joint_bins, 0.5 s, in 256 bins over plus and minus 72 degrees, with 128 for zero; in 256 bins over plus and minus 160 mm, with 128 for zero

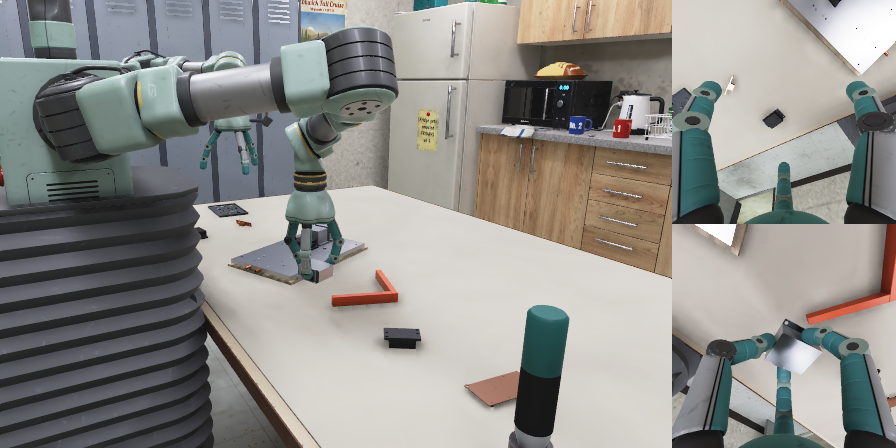R joints 105 39 -120 125 -114 79 -52, 400 -176 85, 0 0 -100, 39 -92 0, 38, tips 0 -20 145, 27 16 146, -26 15 146. L joints 112 59 -103 118 -113 109 -67, 418 296 209, 0 0 -100, 0 -100 0, 142, tips 0 82 147, 71 -41 147, -71 -41 147. Torso joints 305. Base. Camera -10 -979 421, 48 83 -27, 87 -50 1

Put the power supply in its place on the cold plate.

129 105 130 114 139 123 66 41 128 127 129 128 128 128 128 128 128 128 128 128 128 128 128 128 255 128 128 128 128 128 128 128 128 128 128 128 128 128
